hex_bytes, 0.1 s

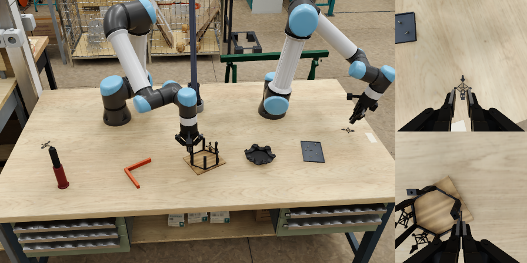R -44 1084 1288, 2 100 2, -100 2 -3, 2. L 765 1085 1509, -30 95 8, 26 1 97, 20. Camera 1168, -1 61 79, 100 1 0

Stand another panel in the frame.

800800800800800800FFF7D181383E8027F0808C32
